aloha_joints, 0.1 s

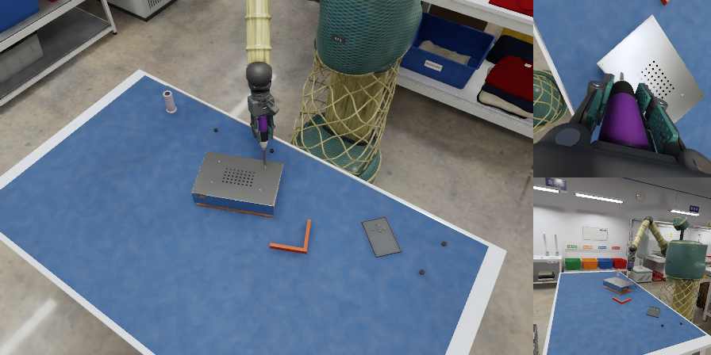R joints 141 1 22 107 -18 -26 -25, 742 -3 1007, 18 17 -97, 83 -56 5, 34. Torso joints 646. Base. Camera 1575 585 2132, -49 -33 -81, -56 83 -1
[2.469, 0.025, 0.384, 1.860, -0.314, -0.452, -0.445, 0.31, 0.646, 0.000, 0.000, 0.000]

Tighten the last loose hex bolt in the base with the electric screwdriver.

[2.463, 0.022, 0.383, 1.859, -0.315, -0.446, -0.444, 0.22, 0.646, 0.000, 0.000, 0.000]
